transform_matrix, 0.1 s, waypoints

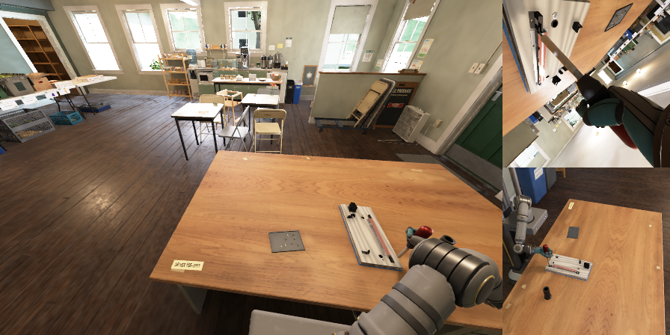R 476 -387 177, 94 -32 -9, 31 94 -12, 0, tips 31 55 86, 16 29 60, 5 29 60. Base. Camera 26 169 733, 80 11 -59, 13 -99 0
matrix: -0.125 0.313 0.941 0.476 -0.088 0.942 -0.325 -0.387 -0.988 -0.124 -0.090 0.177; gripper: 0.000; thumb: 0.031 0.055 0.086; index: 0.016 0.029 0.060; middle: 0.005 0.029 0.060
base: 0.000 0.000 0.000

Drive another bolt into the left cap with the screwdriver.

matrix: -0.129 0.323 0.938 0.478 -0.080 0.939 -0.334 -0.390 -0.988 -0.118 -0.095 0.164; thumb: 0.028 0.063 0.079; index: 0.017 0.037 0.043; middle: 0.004 0.040 0.046
base: 0.000 0.001 0.000
